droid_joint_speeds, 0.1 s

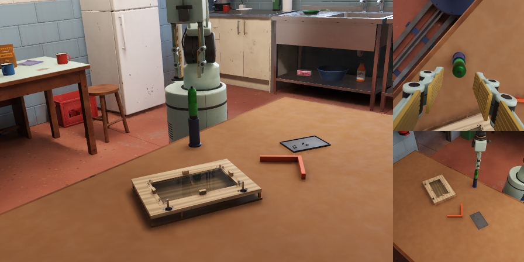R joints 112 8 126 0 46 4, -155 -467 280, 0 0 -100, 90 -44 0, 55. Torso joints 5. Base. Camera -535 -1809 574, 26 90 -35, 95 -30 -5

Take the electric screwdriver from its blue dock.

[0.00, 0.03, 0.05, 0.00, -0.08, 0.00, 0.69, 0.000, 0.000, 0.000, 0.00]
